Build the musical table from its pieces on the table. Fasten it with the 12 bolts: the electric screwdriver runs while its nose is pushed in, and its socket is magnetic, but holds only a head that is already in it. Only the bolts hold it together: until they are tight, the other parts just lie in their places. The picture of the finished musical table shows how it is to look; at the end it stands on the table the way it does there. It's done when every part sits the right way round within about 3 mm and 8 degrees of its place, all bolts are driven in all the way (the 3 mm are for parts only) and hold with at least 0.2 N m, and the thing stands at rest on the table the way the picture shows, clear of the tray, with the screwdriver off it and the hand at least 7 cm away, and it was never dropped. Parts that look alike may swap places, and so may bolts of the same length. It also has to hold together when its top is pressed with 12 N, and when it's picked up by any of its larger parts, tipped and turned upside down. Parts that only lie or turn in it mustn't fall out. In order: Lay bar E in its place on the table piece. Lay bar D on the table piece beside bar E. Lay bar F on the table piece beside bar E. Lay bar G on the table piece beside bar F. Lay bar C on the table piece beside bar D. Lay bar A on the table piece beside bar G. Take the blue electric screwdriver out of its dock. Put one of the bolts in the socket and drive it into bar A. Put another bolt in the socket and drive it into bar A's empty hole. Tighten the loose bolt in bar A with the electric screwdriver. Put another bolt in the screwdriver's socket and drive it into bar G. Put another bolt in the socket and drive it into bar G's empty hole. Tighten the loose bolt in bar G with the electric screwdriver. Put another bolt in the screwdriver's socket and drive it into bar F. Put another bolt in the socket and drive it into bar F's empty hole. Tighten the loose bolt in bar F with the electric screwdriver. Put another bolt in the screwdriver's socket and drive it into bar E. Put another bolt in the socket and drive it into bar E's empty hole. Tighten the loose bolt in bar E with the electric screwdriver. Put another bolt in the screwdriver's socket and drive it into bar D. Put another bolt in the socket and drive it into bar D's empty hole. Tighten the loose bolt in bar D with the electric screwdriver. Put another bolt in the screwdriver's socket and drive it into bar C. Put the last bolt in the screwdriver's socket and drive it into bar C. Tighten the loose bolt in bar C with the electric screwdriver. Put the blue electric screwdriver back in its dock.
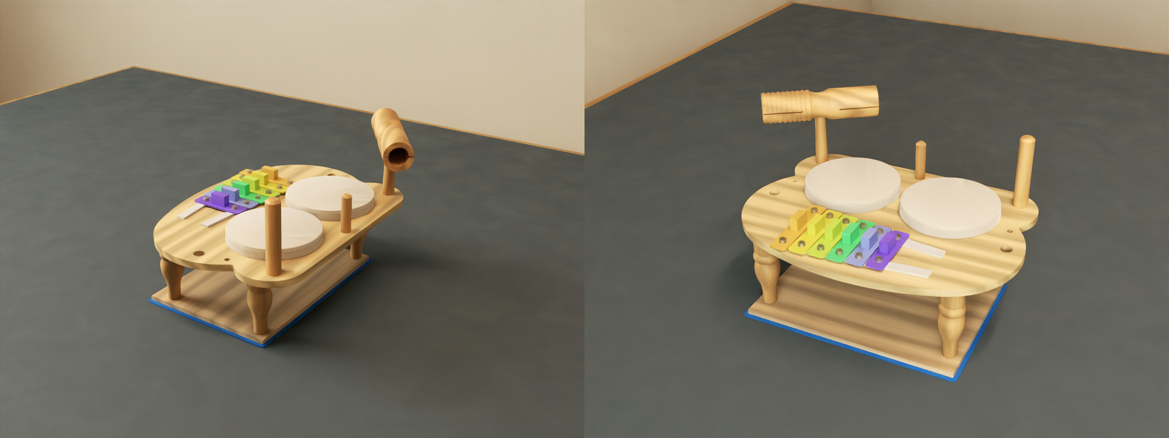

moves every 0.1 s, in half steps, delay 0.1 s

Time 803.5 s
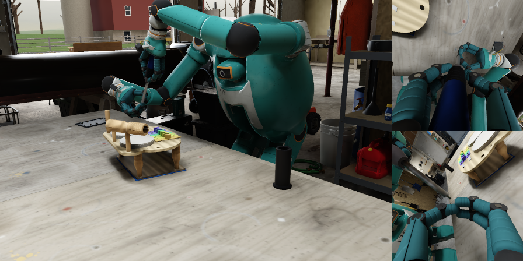C516 R449568571565530430437573473000t500495628i512503629m488504630e461574663 L459537560473590534431457559017t500518645i512482646m488485647e531507498

hold
hold
hold
hold
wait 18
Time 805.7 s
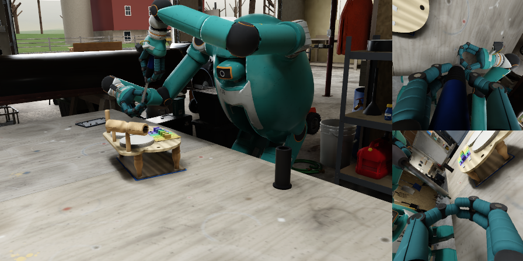C516 R449568571565530430437573473000t500495628i512503629m488504630e461574663 L459537560473590534431457559017t500518645i512482646m488485647e531507498

hold
hold
hold
hold
Lm500516494
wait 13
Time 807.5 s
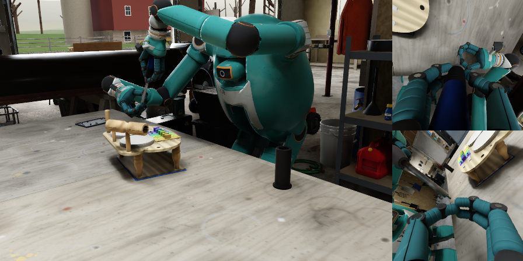C516 R449568571565530430437573473000t500495628i512503629m488504630e461574663 L459537560473590534431457559017t500518645i512482646m488485647e531507498

hold
hold
hold
hold
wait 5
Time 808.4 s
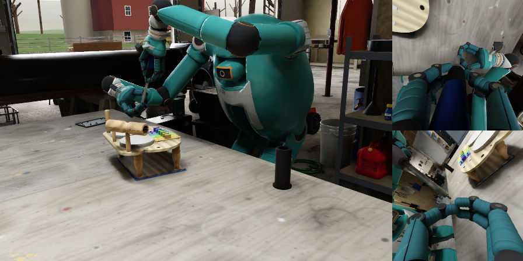C516 R449568571565530430437573473000t500495628i512503629m488504630e461574663 L459537560473590534431457559017t500518645i512482646m488485647e531507498

L501496496500500498500
L502494491499498496500
R498500500 L507494482499494494500
R496500503 L513496473496492493500
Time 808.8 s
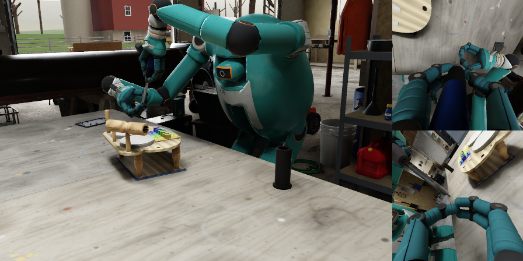C516 R449568571565530430437573473000t500495628i512503629m488504630e461574663 L459536558475591533429460558017t500518645i512482646m488485647e532506497

R488496513504500499500 L515498462496488489500
R478494525509504496500 L516500456495486487500
R464498536526510489500 L515504454493486487500
R454504544545518481500 L515506454493486487500
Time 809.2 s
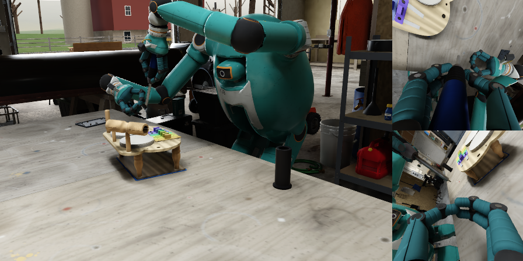C516 R443568577563536431441580488000t500495628i512503629m488504630e458571666 L463537547481595526419470551017t500518645i512482646m488485647e535504495

R448508545558526474500 L517504454493486487500
R446514545568532470500e465458527 L519502451493486487500
R448516545569538470500 L517500454493486487500
R447516543570544472500 L516498456493486487500
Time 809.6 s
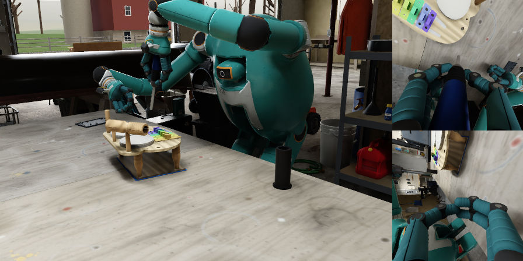C516 R431571587556556438464583543000t500495628i512503629m488504630e451561673 L467538537488597520412480543017t500518645i512482646m488485647e538503493

R447512541568548474500 L516496456492484489500t500474487
R449514541567550477500 L516500456492484489500
R449514543563554479500 L516500456491486487500
R450514545562558482500 L518500458491486487500
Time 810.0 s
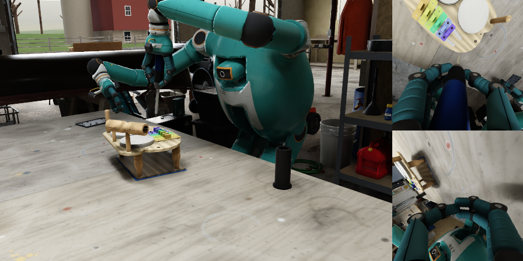C516 R421574596546572449498559581000t500495628i512503629m488504630e445551677 L470538528494599514407489534017t500518645i512482646m488485647e540500491

R450514545558562484500e486466511 L518500458492484489500
R450514545555566487500 L518500456492484489500
R448514545553568490500 L520500455492486489500e515482493
R445514543549570492500 L518502458490486492500e517472495
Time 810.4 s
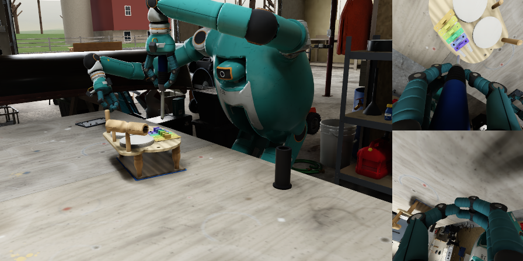C516 R409578606533587463545520587000t500495628i512503629m488504630e442543679 L475538518500600508403499524017t500518645i512482646m488485647e543498490

R449516541546572497500 L515506462490486492500
R451514540545574499500 L511510471493488493500
R452520544541576502500 L507522482497492495500
R447512543538578507500e493488497 L501520494498496498500
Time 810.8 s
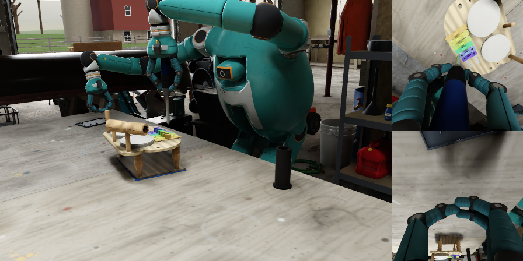C516 R398581616518596479586495551000t500495628i512503629m488504630e440538680 L477541512505600503401505515017t500518645i512482646m488485647e545497489

R449514543534578509500 L500516500
R450516545531578512500 L500510502
R457516539523566514500 L500504500
R471520526516548511500
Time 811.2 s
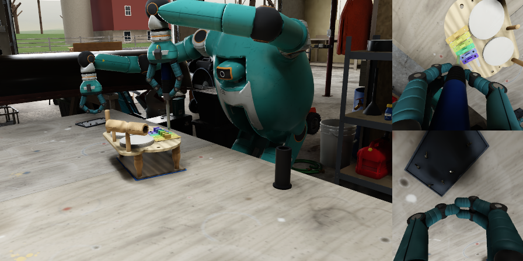C516 R387585626503600496600497496000t500495628i512503629m488504630e439536679 L477544511505600502401505514017t500518645i512482646m488485647e545498489

R485520515509528506500
R495514505505510503500
R498508500
hold
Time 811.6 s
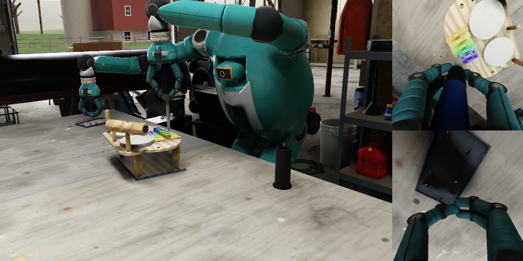C516 R384588628500600500599500484000t500495628i512503629m488504630e439537678 L477544511505600502401505515017t500518645i512482646m488485647e545498489

hold
hold
hold
hold
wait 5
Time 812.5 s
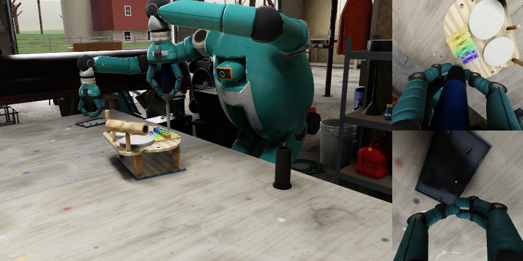C516 R384588628500600500599500484000t500495628i512503629m488504630e439537678 L477544511505600502401505515017t500518645i512482646m488485647e545498489

hold
hold
hold
hold
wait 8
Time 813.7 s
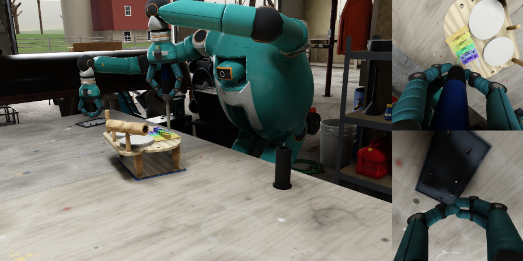C516 R384588628500600500599500484000t500495628i512503629m488504630e439537678 L477544511505600502401505515017t500518645i512482646m488485647e545498489

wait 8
Lm500517493
hold
hold
hold
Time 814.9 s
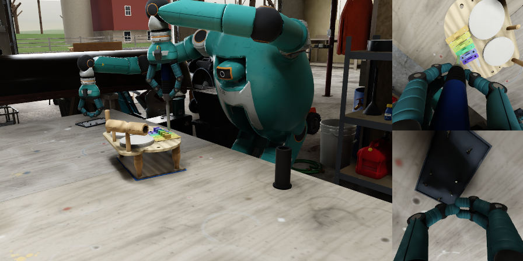C516 R384588628500600500599500484000t500495628i512503629m488504630e439537678 L477544511505600502401505515017t500518645i512482646m488485647e545498489

hold
hold
hold
hold
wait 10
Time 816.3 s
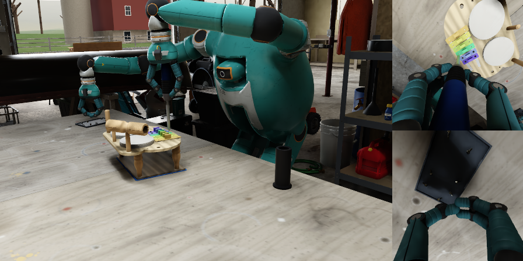C516 R384588628500600500599500484000t500495628i512503629m488504630e439537678 L477544511505600502401505515017t500518645i512482646m488485647e545498489

hold
hold
hold
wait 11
L500500498
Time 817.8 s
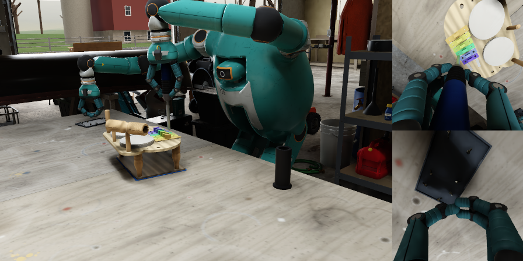C516 R384588628500600500599500484000t500495628i512503629m488504630e439537678 L477544511505600502401505515017t500518645i512482646m488485647e545498489

L498500490
L498502488
hold
L500502498
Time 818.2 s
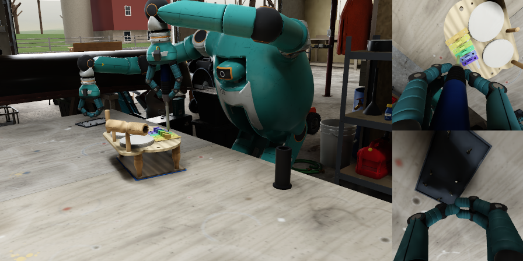C516 R384588627500600500599500484000t500495628i512503629m488504630e439537678 L477545510505600502401505514017t500518645i512482646m488485647e545498489

L500502498
L502502498
L502502500
L502502502
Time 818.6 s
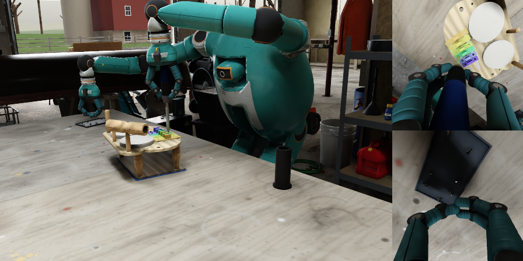C516 R384588627500600500599500484000t500495628i512503629m488504630e439537678 L477545509505600502401505515017t500518645i512482646m488485647e545499489

L501502504
hold
L498502502
hold
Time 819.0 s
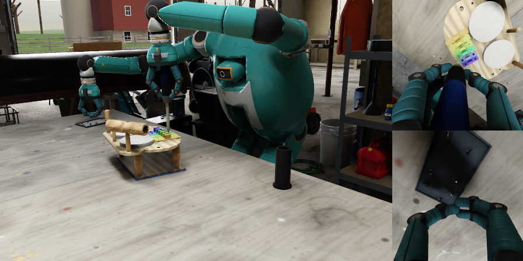C516 R384588628500600500599500484000t500495628i512503629m488504630e439537678 L477545510505600502401505515017t500518645i512482646m488485647e545499489

L498502500
L498498498
L499498496
L502500498
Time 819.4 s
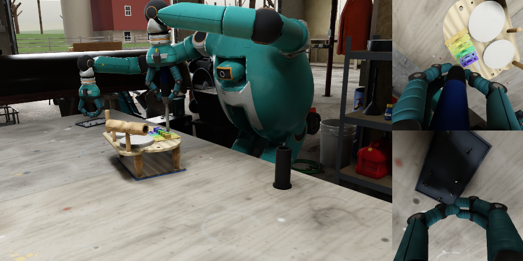C516 R384588628500600500599500484000t500495628i512503629m488504630e439537678 L476546510505600502401505515017t500518645i512482646m488485647e545499489

L504502499
L504504501
L503504504
Lm500516493
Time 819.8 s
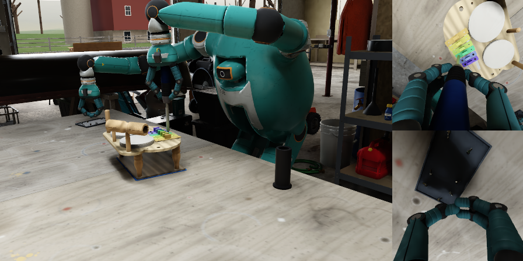C516 R384588628500600500599500484000t500495628i512503629m488504630e439537678 L477546510504600502401504515017t500518645i512482646m488485647e545499489

L498502502
L496502503
hold
L499498504
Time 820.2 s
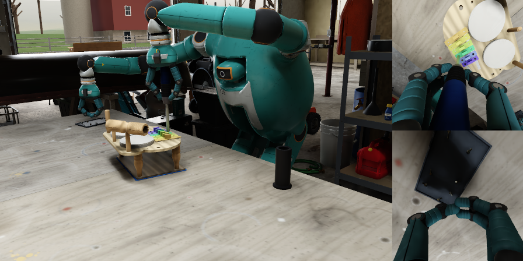C516 R384588627500600500599500484000t500495628i512503629m488504630e439537678 L476546510505600502401505514017t500518645i512482646m488485647e545499489

L499498504
L496500501
L496502499
L498502498
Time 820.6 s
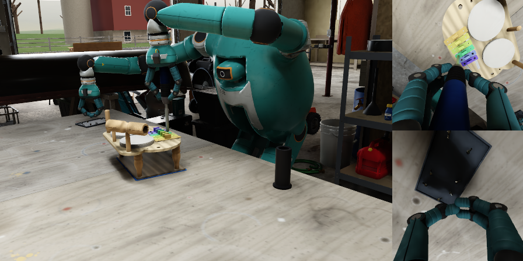C516 R384588628500600500599500484000t500495628i512503629m488504630e439537678 L476546510505600502401505514017t500518645i512482646m488485647e544499489

L501502496
hold
L504502499
L504502501
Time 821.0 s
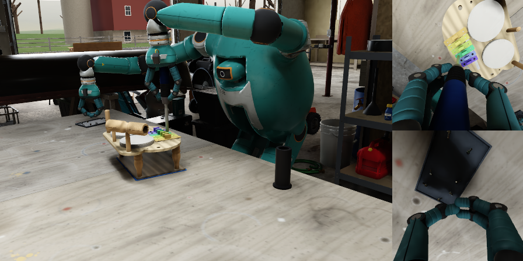C516 R384588628500600500599500484000t500495628i512503629m488504630e439537678 L476546510505600502401504515017t500518645i512482646m488485647e544499489

L503502504
L501502504
L498502502
L496500501
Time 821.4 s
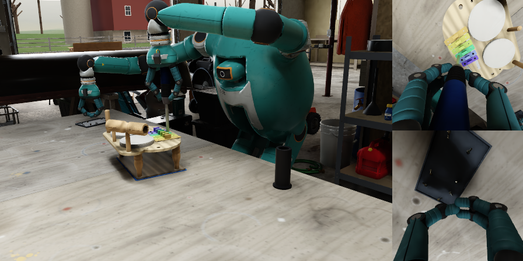C516 R384588628500600500599500484000t500495628i512503629m488504630e439537678 L476547511505600502401505515017t500518645i512482646m488485647e545499489

L496500499i500527487
L497500496
R500500500 L499500496
L502500498500500500500
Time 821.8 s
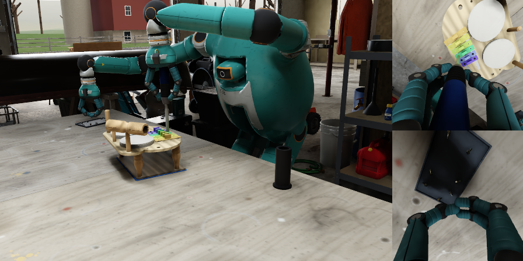C516 R384588628500600500599500484000t500495628i512503629m488504630e439537678 L476546510505600502401505515017t500518645i512482646m488485647e544499489

hold
L500500502
hold
hold
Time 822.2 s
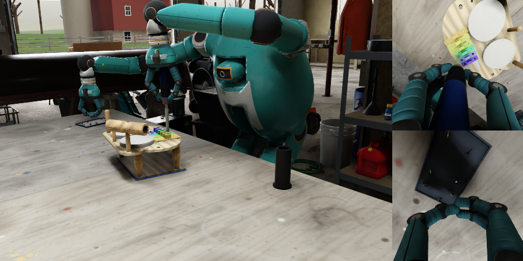C516 R384588628500600500599500484000t500495628i512503629m488504630e439537678 L476546510505600502401505515017t500518645i512482646m488485647e544499489

hold
hold
Le494538499
hold
hold
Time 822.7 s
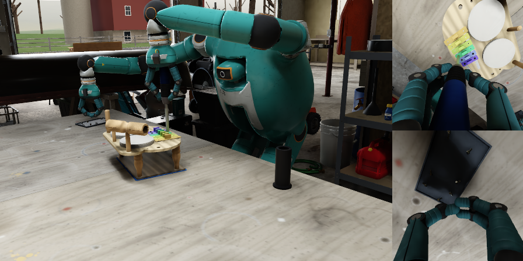C516 R385588628500600501599500484000t500495628i512503629m488504630e439537678 L476547510505600502401505515017t500518645i512482646m488485647e543504489

L500500500
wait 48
Lm500516494
hold
hold
hold
hold
hold
hold
hold
hold
hold
hold
hold
hold
hold
hold
hold
hold
hold
hold
hold
hold
hold
hold
hold
hold
hold
hold
hold
hold
hold
hold
hold
hold
hold
hold
hold
hold
hold
hold
hold
hold
hold
hold
hold
R503506505 L500502500
R511512512 L500504500e502492500
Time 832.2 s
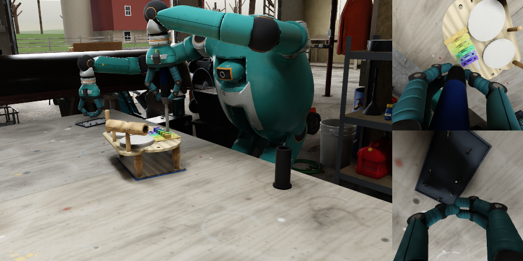C516 R385588628500600500599500484000t500495628i512503629m488504630e439537679 L476546510505600502401505515017t500518645i512482646m488485647e543504489

R514522518500498500500 L500506500
R514530522 L502510500e506490499
R512532518500498500500 L502512500
R504524509
